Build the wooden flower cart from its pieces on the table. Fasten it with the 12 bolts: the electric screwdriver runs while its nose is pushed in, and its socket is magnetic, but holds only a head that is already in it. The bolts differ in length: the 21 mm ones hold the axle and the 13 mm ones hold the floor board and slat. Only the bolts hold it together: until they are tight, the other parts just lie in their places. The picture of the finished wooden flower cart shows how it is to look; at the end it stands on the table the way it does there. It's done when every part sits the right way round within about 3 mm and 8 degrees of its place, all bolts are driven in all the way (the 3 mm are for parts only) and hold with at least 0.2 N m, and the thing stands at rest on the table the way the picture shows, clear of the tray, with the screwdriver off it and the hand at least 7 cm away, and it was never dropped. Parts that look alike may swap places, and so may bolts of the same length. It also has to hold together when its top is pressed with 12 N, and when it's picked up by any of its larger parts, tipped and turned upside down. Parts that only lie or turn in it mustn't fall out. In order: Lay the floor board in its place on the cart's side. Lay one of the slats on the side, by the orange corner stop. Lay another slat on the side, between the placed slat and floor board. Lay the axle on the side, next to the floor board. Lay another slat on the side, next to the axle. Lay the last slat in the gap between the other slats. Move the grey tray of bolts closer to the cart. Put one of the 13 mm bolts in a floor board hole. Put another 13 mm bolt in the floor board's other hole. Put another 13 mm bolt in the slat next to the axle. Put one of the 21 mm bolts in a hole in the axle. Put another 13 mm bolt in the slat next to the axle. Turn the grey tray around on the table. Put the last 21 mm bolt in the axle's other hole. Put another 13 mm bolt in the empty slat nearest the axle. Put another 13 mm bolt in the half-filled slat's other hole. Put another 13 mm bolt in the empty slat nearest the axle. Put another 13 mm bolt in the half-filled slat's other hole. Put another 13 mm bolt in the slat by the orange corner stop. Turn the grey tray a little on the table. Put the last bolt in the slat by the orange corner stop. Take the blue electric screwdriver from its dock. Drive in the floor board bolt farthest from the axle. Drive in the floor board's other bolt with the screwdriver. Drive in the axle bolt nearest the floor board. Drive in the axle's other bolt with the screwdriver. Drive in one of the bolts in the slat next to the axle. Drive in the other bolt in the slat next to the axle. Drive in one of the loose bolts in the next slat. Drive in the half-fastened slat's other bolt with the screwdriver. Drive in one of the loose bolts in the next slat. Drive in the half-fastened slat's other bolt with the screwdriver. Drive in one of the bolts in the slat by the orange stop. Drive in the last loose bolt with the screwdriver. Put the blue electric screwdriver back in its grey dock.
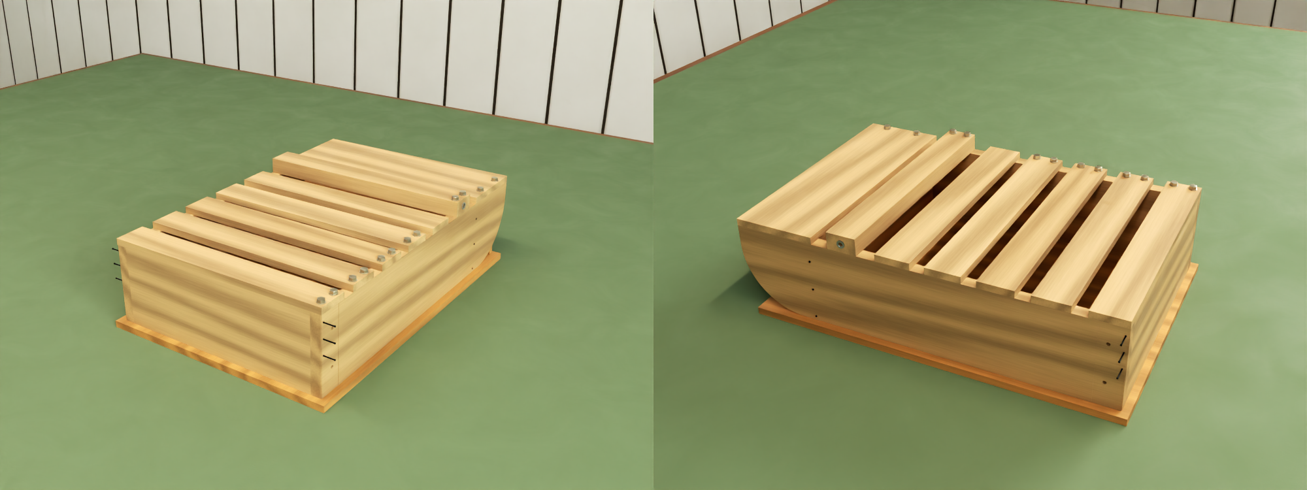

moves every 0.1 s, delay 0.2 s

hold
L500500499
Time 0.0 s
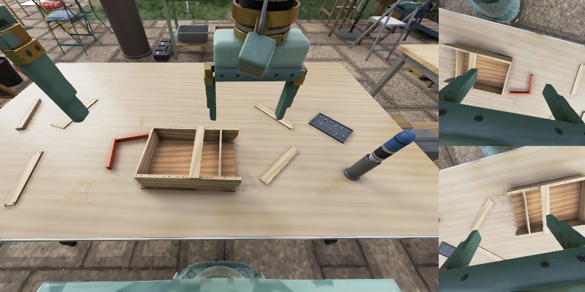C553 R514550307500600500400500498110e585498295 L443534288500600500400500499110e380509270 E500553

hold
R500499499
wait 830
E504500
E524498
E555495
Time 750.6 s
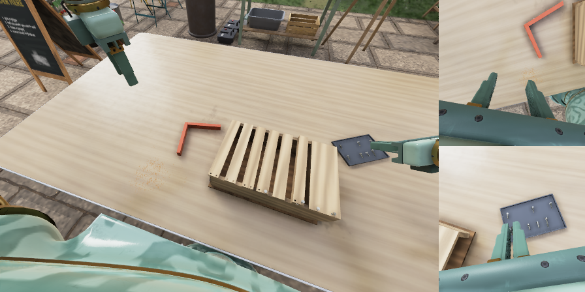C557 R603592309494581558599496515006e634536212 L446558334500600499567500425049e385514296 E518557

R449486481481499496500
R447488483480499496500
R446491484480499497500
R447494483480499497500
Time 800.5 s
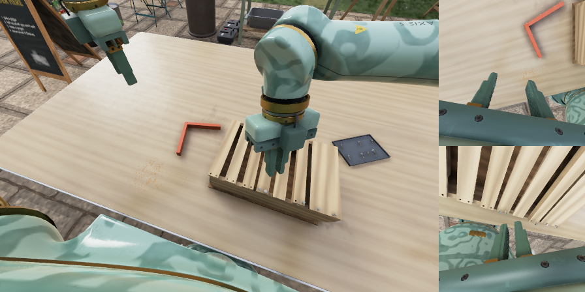C557 R531576287511593465594502534011e593516277 L444554336500600499567500426049e384510297 E518557

R547504516504478508500
R547505517504478508539
R547506518504478507500
R547507519505478506540
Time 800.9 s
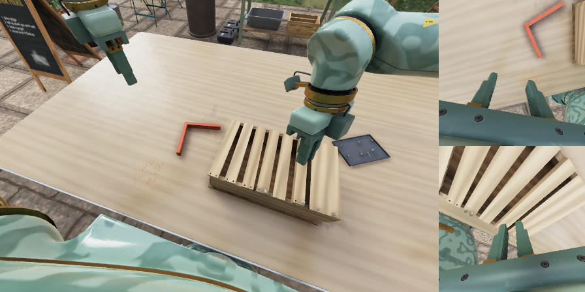C557 R550577295508596473578511561029e606514267 L444554336500600499567500426049e384510297 E518557

R547508519505478506540
R547509519504478506529
R547510520504478505500
R545511521505478504500
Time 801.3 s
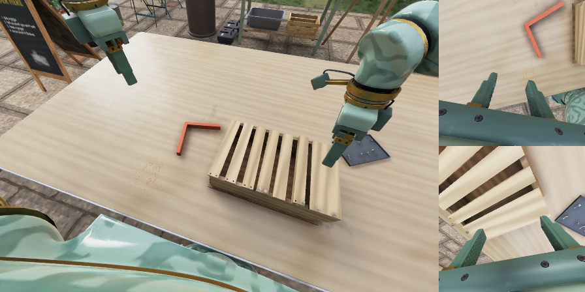C557 R571581303506598481553513584106e615515258 L444554336500600499567500426049e384510297 E518557

R545513521506478504500
R546514521505479504500
R546516520505479503500
R543517518506479503500
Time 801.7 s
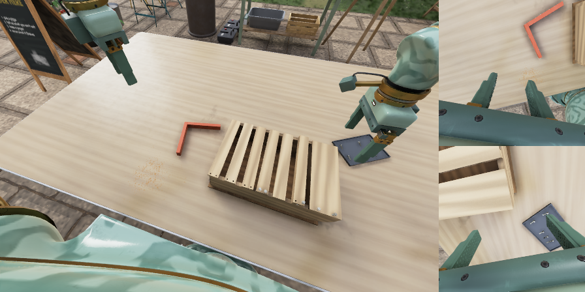C557 R591586312503599489522510597110e619518253 L444554336500600499567500426049e384510297 E518557

R540518517506480502500
R539518515505482501500
R531518512504486501500
R521518508503490501500
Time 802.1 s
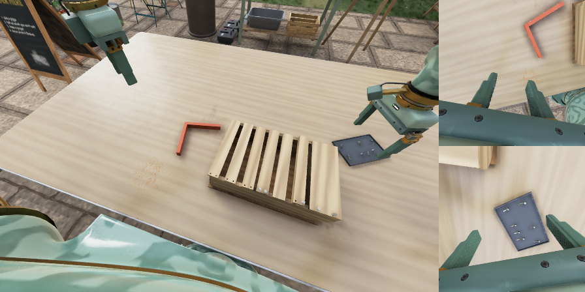C557 R609593320501600496492504600110e621523252 L444554336500600500567500426049e384510297 E518557

R511515504502494500500
R504511502
R500505501
R499502500
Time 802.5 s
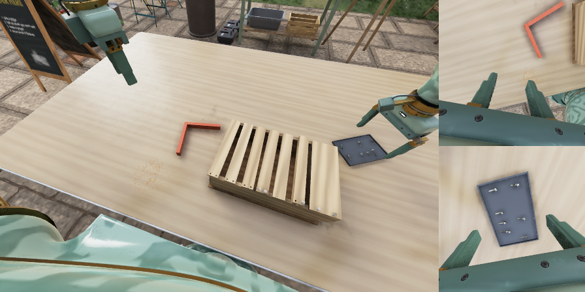C557 R617601322500600500479500598110e621528253 L444554336500600499567500426049e384510297 E518557

hold
hold
hold
hold
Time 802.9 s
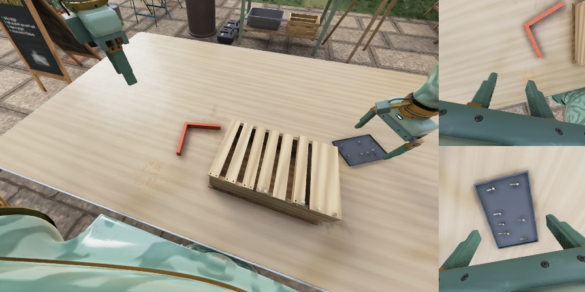C557 R617602323500600500479500598110e621528253 L444554336500600499567500426049e384510297 E518557

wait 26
R500501499
R499506498
R498512498
R498517499500499500500
R499518499
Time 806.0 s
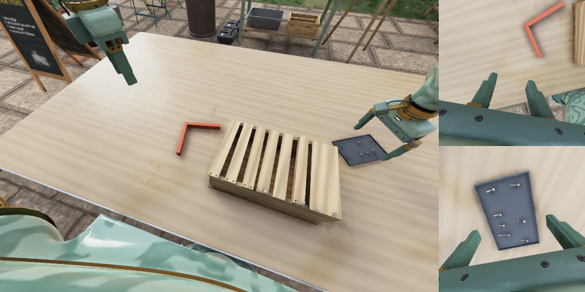C557 R617605322500600500479500598110e621529253 L444554336500600499567500426049e384510297 E518557

R499516499
R499513499
R499508499
hold
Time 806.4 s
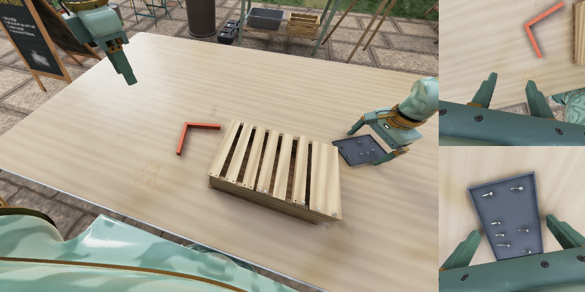C557 R616612322500600500478500598110e620533254 L444554336500600499567500426049e384510297 E518557

R500500499
hold
R500500499500500500460
R500500500500500500460
R500500499500500500460
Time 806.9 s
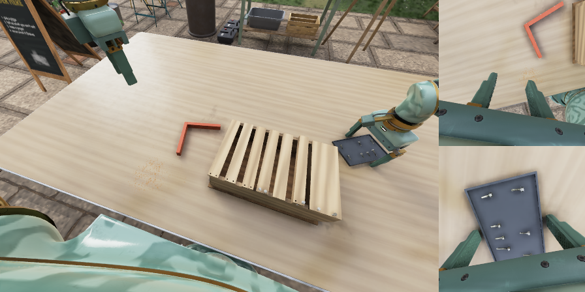C557 R616613322500600500478500598110e620534254 L444554336500600499567500426049e384510297 E518557

R500500499500500500490
R500500499500500500490
R500500499500500500490
hold
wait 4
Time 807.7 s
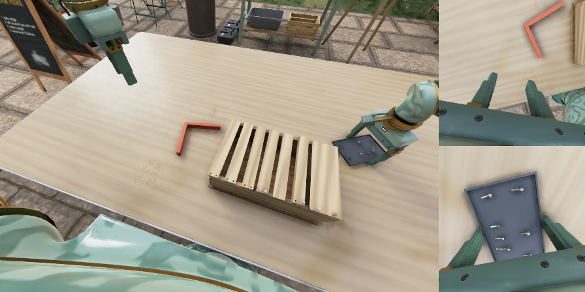C557 R616613322500600500478500598096e620534253 L444554336500600499567500426049e384510297 E518557

hold
hold
hold
hold
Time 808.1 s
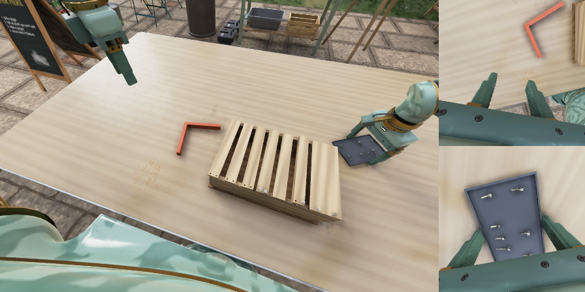C557 R616613322500600500478500597096e620534254 L444554336500600499567500426049e384510297 E518557

hold
hold
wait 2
R500499500
R500498500500501500500
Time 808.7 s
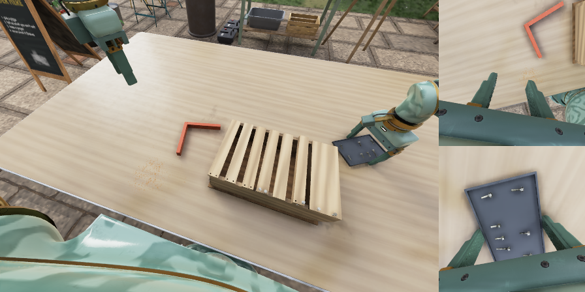C557 R616613322500600500478500597096e620534254 L444554336500600499567500426049e384510297 E518557

R501497500500503500500
R501495499500505500500
R500493499500509500500
R499491500500513500500
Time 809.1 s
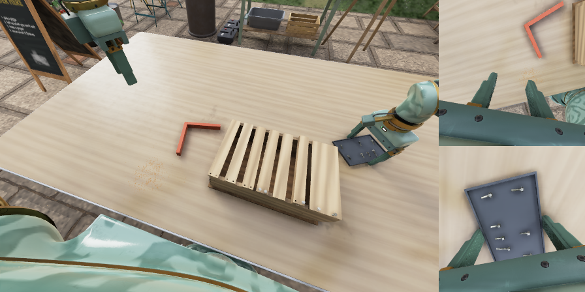C557 R616613322500600500481500598096e620533253 L444554336500600499567500426049e384510297 E518557

R499491500500516500500
R499491500500519499500
R499492500500521499500
R499493500501521500500
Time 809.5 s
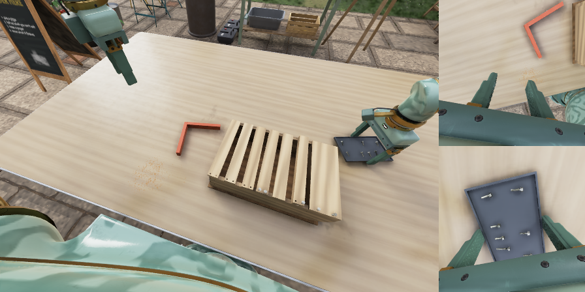C557 R616611322500600499505501600096e620533253 L444554336500600499567500426049e384510297 E518557

R499496499501521500500
R499497499500521500500
R499497499500522500500
R499496499500522500500
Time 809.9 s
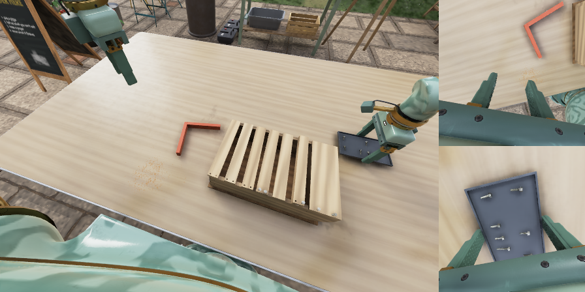C557 R616610322500600500537500593096e621533253 L444554336500600499567500426049e384510297 E518557

R499496499500521500500
R499496500500521500500
R499497500500522500500
R499497500500522500500
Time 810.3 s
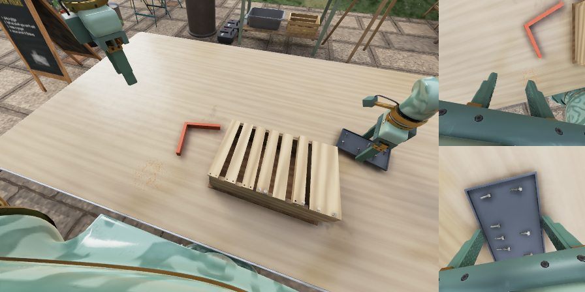C557 R616610322500600500566500575096e621534253 L444554336500600499567500426049e384510297 E518557

R500496499501522500500
R500496499501521500500
R500496499500521500500e499498501
R499496499500522500500
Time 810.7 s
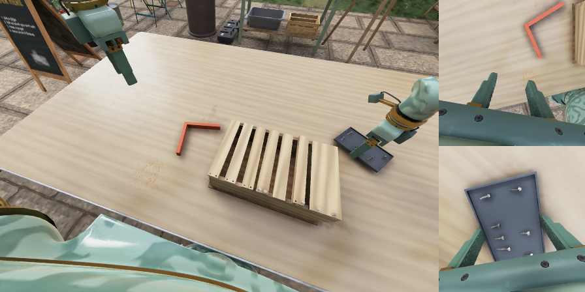C557 R616610322500600500587500549096e621535252 L444554336500600499567500426049e384510297 E518557

R499496499500522500500
R500497499500522500500
R500496500500521500500
R499496499500521499500
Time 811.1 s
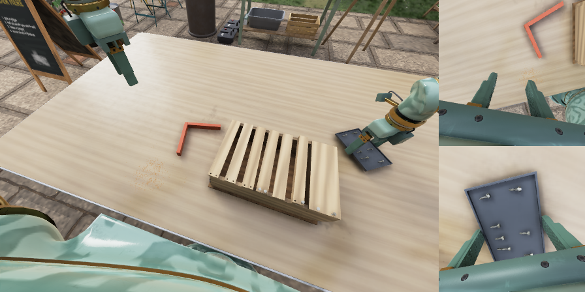C557 R616611322500600500598500518096e621536252 L444555336500600499567500426049e384510298 E518557

R499496499500522499500
R499496499500522500500
R500496499500522500500
R500496499500522500500
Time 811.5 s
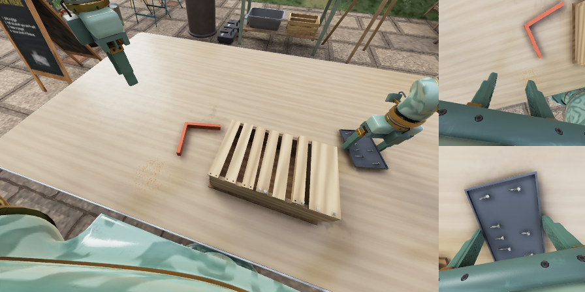C557 R616611322501600500599499484096e621536252 L444555336500600499567500426049e384510297 E518557

R499496500500521500500
R499496499500521500500
R499496499500522500500
R499497499500522500500
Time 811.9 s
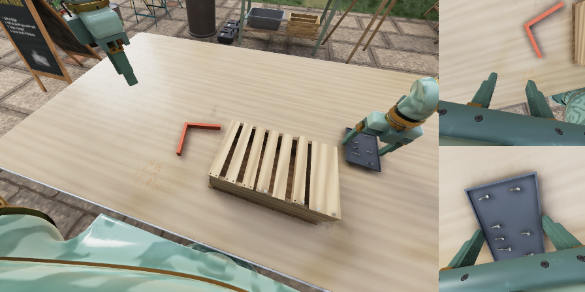C557 R616611323500600499588499453096e621537252 L444555336500600499567500426049e384510297 E518557

R499497499500522500500
R500496499500521500500
R500496499501521500500
R500497499501522500500
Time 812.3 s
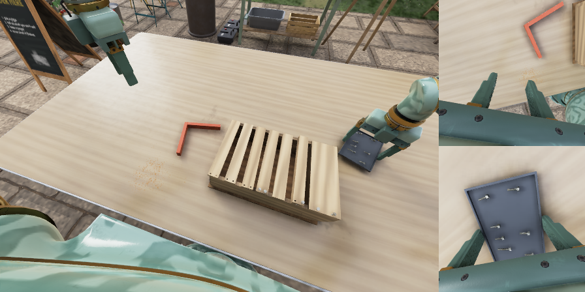C557 R616611322500600499568499426096e621538252 L444555336500600499567500426049e384510297 E518557

R500498499500521500500
R500499499500520500500
R499499499500518500500
R499499500500515500500
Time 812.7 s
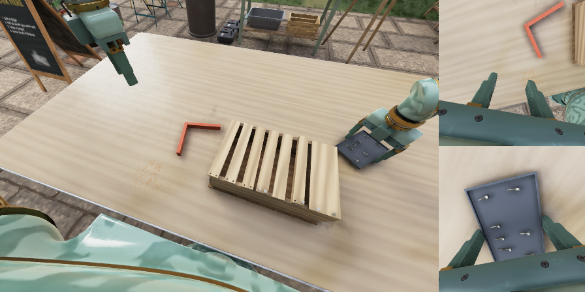C557 R617612322500600500541500409096e621539252 L444555336500600499567500426049e384510297 E518557

R499499500500511500500
R499499499500507499500
R499499499500504499500
hold
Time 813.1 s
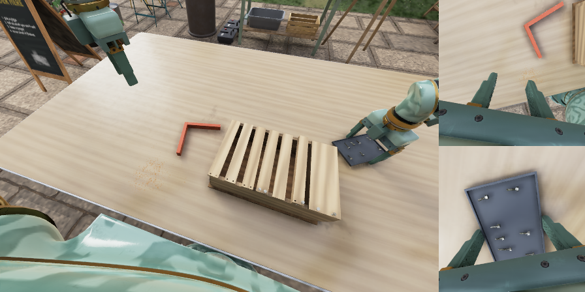C557 R617613322500600500524500403096e621540252 L444555336500600499567500426049e384510297 E518557

R500497499
R500497499500500500500
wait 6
R500500499500500500514
hold
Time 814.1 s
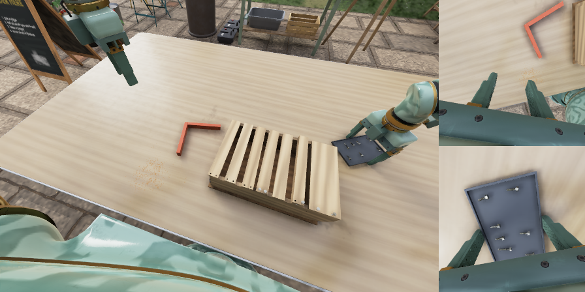C557 R617613322500600500522500402096e621541252 L444555336500600499567500426049e384510297 E518557

hold
hold
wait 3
R499497500
R499494500
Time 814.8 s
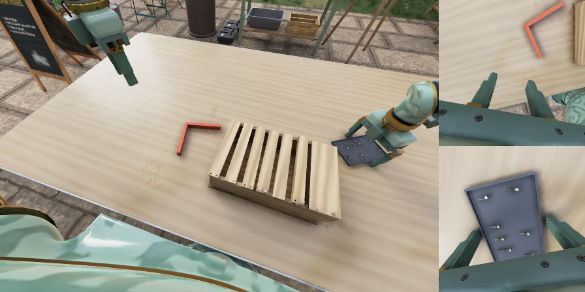C557 R618616320500600500522500402110e622544249 L446558334500600499567500425049e385513296 E518557

R500488500
R501484499
R500482499
R499483499e501488500
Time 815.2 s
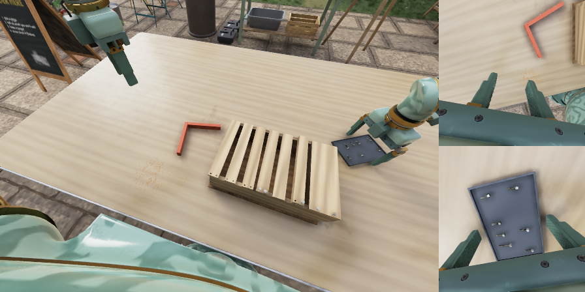C557 R618612320500600500522500402110e623542249 L446558334500600499567500425049e385513296 E518557

R499487500
R500492500
R500496500
hold
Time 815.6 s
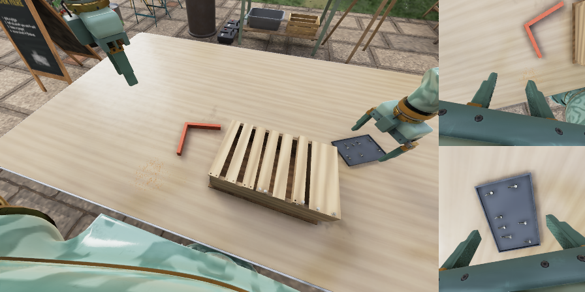C557 R618607320500600500522500402110e623538249 L446558334500600499567500425049e385513296 E518557

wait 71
R500498500
R500495501
R500492504502498500500
R501489510505493500500
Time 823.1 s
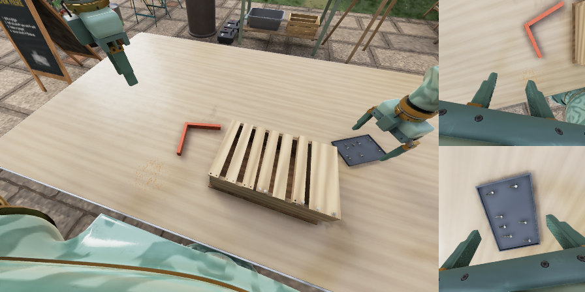C557 R618606320500600500522500402110e623538249 L446558334500600499567500425049e385513296 E518557

R502488516508488500500
R503488523512483499500
R503490526515479498490
R502492524517477497500
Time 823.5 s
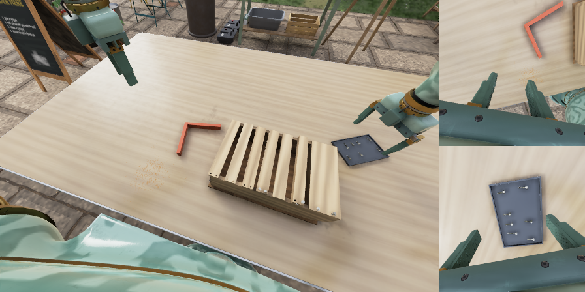C557 R619602326500600509534508406110e623537249 L446558334500600499567500425049e385513296 E518557

R501494519518476496460
R499496515518476494460
R498497511518476492460
R496499505518477491460
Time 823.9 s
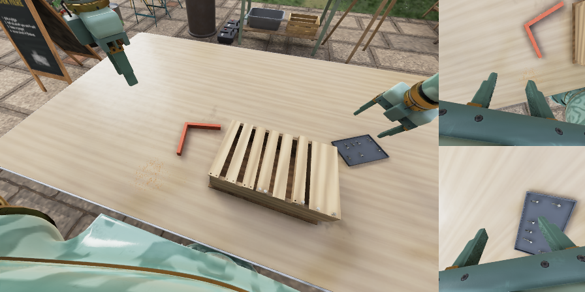C557 R619599335498595532564526428060e625539245 L446558334500600499567500425049e385513296 E518557

R494500500519478490460
R493502495519479489487
R491504490519480488500
R490506485519481486500
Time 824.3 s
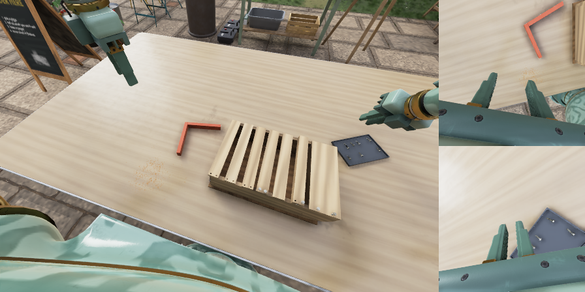C557 R617599337496583555588529462011e629544234 L446558334500600499567500425049e385513296 E518557

R488508481519482485500
R487510478518483485500
R487511477515486487500
R489512479512490490500
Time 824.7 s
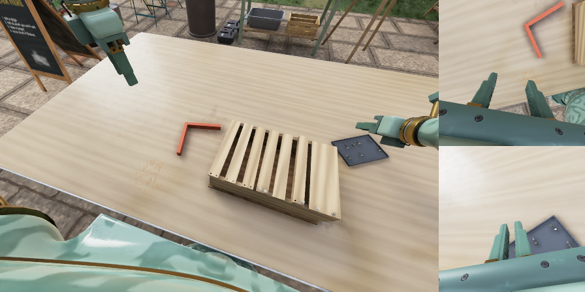C557 R613602331494567574599515495011e632548219 L446558334500600499567500425049e385513296 E518557

R492512484508493493500
R496510491505496496500
R498507496
hold
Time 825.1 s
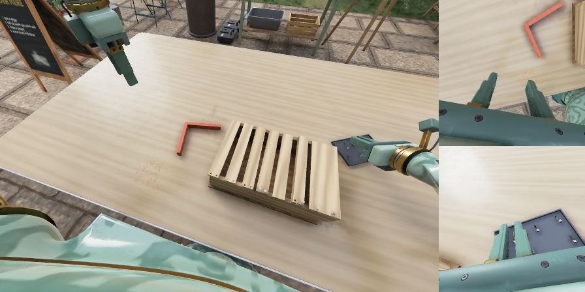C557 R608607323491555583599500510011e632552212 L446558334500600499567500425049e385513296 E518557

hold
hold
hold
hold
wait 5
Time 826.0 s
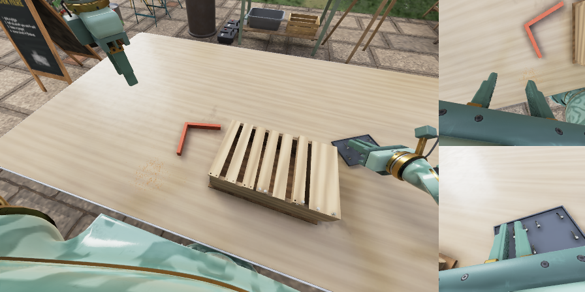C557 R608608323491554583599500511011e632552211 L446558334500600499567500425049e385513296 E518557

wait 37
R500498499
R500496499
R500494497
R501493494
R502493487
R502493481
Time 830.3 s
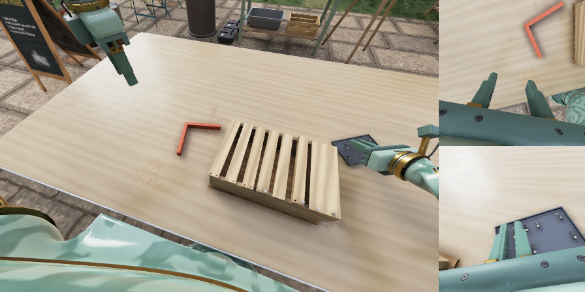C557 R608606321491554583599500511011e633551210 L446558334500600499567500425049e385513296 E518557

R502495476
R502497474
R502498479
R501499486
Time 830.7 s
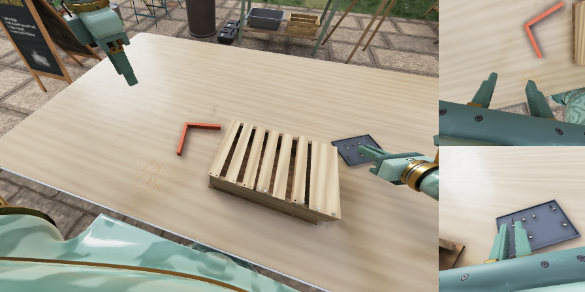C557 R609604312491554583599500510011e633547201 L446558334500600499567500425049e385513296 E518557

R501500493
hold
hold
hold
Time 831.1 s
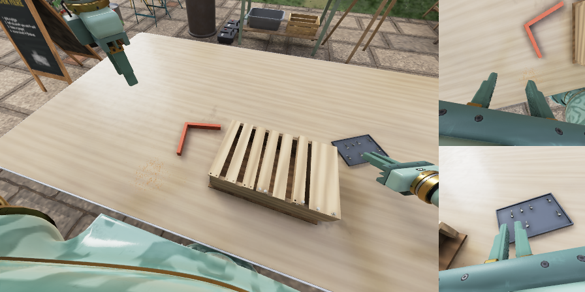C557 R610604308491554583599500511011e633545198 L446558334500600499567500425049e385513296 E518557

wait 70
R500497500
R500495501
R498495507
R497496515
